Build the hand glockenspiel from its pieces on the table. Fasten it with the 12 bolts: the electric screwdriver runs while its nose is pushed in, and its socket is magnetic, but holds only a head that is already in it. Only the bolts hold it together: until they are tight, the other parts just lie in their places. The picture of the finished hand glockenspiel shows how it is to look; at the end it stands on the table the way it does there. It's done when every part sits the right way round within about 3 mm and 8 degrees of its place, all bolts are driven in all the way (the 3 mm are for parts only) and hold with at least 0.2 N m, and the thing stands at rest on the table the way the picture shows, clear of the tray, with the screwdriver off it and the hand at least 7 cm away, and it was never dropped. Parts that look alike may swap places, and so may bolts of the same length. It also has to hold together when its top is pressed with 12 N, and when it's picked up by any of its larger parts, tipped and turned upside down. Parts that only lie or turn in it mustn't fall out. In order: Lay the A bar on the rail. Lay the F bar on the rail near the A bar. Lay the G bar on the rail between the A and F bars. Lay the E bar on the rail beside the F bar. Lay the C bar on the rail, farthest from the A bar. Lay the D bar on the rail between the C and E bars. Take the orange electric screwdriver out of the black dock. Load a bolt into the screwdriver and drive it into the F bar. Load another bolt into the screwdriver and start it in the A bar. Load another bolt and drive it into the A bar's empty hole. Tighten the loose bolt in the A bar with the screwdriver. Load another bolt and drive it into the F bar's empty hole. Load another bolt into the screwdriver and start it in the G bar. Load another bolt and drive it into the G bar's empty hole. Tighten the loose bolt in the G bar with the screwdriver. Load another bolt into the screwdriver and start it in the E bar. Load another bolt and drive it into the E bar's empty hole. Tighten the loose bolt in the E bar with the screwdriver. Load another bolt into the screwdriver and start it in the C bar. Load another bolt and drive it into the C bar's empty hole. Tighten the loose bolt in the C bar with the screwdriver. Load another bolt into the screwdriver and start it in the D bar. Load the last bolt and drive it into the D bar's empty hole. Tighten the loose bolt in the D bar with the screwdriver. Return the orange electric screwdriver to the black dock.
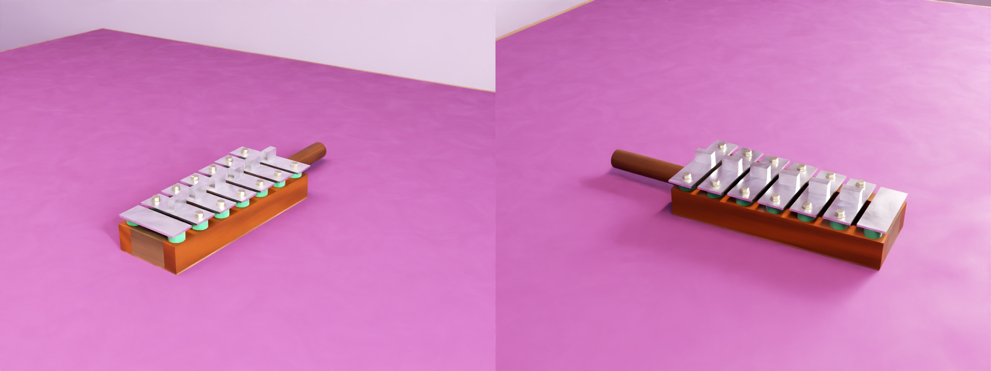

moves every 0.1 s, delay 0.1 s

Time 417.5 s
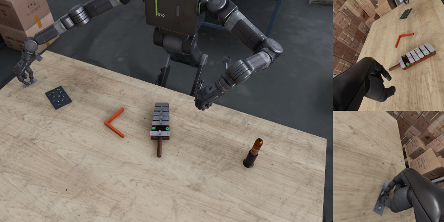C551 R306772524500600500430500428003t515534624i516560626m506544574r490540566l479539560e387697575 L542714430500600500599500512006t515469624i515437626m507457574r490459566l478461559e615687485

Rt500504500i501494500
Rt500504500i501494500
Rt500499500i501494500
Rt500504499i500495498l500500499
